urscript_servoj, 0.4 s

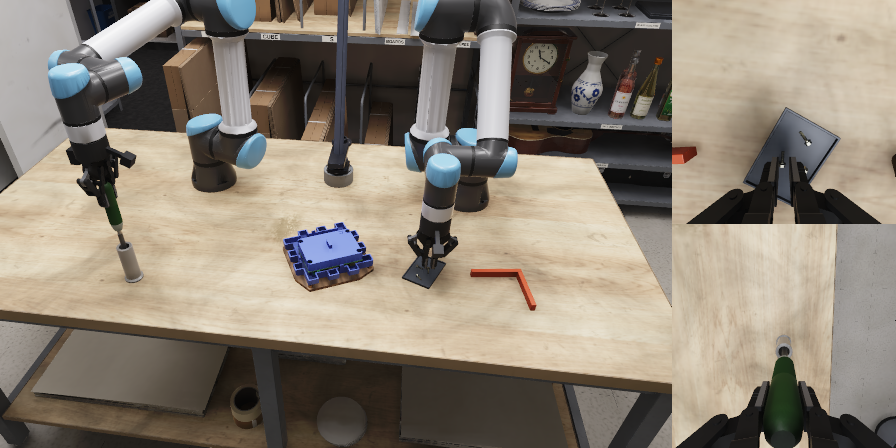R joints -22 -1 104 102 90 -111, 550 -475 265, 1 0 -100, 100 -2 1, 30. L joints -2 2 138 139 90 3, 434 300 51, -1 -1 -100, 9 -100 1, 11. Camera 1449 198 917, -79 -11 -60, -14 99 0
servoj([-0.3857, -0.0237, 1.8070, 1.7849, 1.5712, -1.9321]) # right
rq_move(165) # right
servoj([-0.0406, 0.0266, 2.4039, 2.4330, 1.5702, 0.0508]) # left
rq_move(221) # left

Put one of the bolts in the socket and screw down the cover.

servoj([-0.3824, -0.0395, 1.6738, 1.6330, 1.5713, -1.9289]) # right
rq_move(224) # right
servoj([-0.0399, 0.0264, 2.4034, 2.4320, 1.5712, 0.0516]) # left
